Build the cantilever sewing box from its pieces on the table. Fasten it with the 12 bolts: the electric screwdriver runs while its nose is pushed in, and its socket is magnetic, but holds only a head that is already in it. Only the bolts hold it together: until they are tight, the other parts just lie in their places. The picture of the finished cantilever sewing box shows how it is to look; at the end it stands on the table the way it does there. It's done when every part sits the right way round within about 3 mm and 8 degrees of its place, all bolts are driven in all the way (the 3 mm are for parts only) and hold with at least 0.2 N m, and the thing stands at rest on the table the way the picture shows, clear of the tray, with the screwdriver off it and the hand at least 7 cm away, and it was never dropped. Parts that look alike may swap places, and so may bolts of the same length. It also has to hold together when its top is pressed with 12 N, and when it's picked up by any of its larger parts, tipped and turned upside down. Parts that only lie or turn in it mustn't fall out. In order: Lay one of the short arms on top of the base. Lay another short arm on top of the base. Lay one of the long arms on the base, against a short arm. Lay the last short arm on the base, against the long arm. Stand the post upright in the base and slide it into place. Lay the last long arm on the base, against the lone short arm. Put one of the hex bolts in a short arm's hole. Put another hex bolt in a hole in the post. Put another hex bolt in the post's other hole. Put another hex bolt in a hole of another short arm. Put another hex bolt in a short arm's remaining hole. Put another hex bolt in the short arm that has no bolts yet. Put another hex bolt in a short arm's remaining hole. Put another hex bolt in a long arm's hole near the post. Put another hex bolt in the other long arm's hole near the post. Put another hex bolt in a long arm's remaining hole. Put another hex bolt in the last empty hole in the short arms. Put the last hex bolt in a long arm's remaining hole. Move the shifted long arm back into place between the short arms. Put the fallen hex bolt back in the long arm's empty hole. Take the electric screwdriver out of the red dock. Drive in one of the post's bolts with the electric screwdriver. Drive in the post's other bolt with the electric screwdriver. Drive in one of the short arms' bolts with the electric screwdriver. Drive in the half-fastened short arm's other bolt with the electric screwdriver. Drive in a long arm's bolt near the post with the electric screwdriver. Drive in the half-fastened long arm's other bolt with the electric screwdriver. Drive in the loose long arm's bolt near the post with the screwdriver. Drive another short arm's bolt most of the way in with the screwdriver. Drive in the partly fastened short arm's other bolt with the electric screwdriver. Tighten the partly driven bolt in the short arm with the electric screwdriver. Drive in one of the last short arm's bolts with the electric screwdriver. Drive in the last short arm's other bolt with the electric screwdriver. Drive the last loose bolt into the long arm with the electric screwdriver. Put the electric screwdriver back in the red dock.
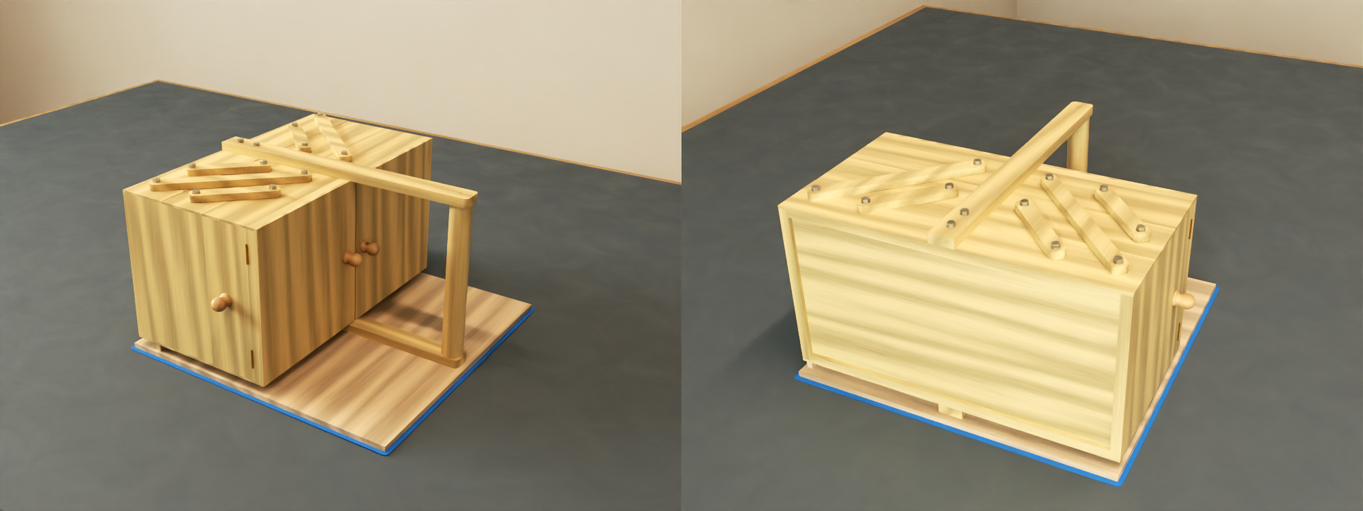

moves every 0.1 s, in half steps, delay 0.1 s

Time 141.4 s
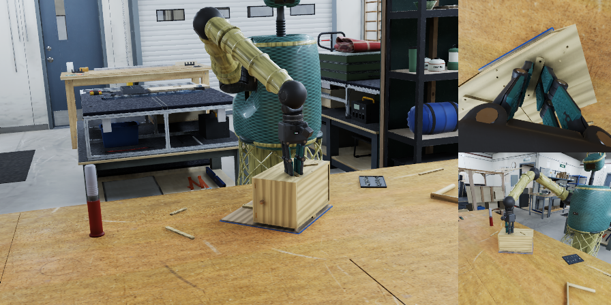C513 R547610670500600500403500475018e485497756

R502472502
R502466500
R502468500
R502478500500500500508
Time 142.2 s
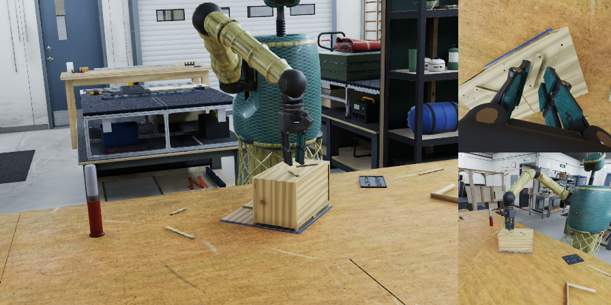C513 R548602670500600500403500475026e484493759

hold
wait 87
R500496500
R500490500
R498484502500502500500
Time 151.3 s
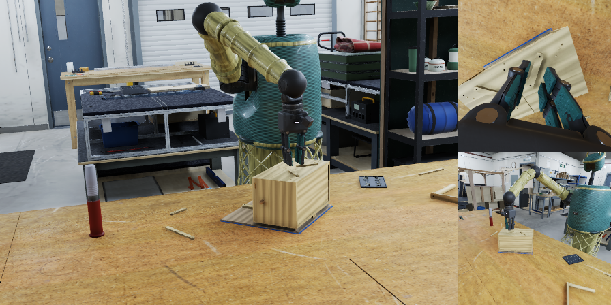C513 R547602670500600500403500475026e484493759

R494482501500506500500
R486482498500510500500
R480482497500516500500
R472490498500522500500
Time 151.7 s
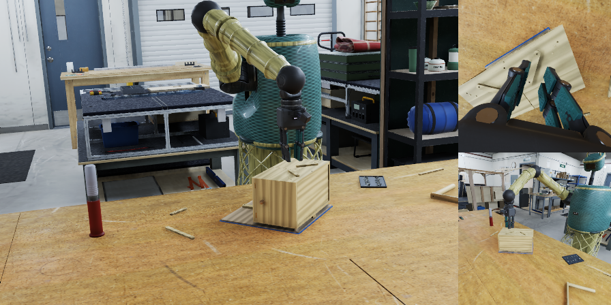C513 R546599670500600500402500479026e483491760

R468498500500528500500
R464502497500532500500
R460504495500534500500
R459506493500534500500
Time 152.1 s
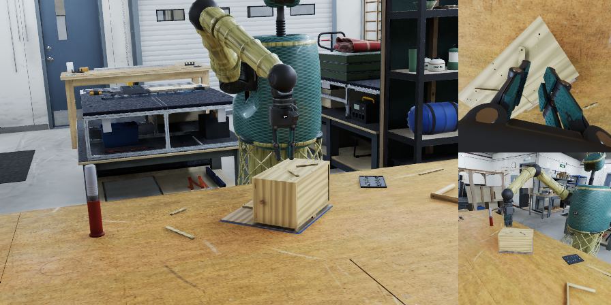C513 R539598669500600500400500499026e481489762

R459506493500536500500
R459506493500536500500
R458506494500534500500
R458506494500534502500
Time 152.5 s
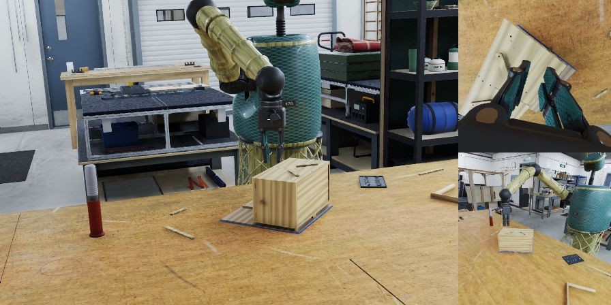C513 R530599668500600500403500525026e479488763

R459508493500534502505
R461508493500534500500
R461506493500536500500
R459504493500536500500
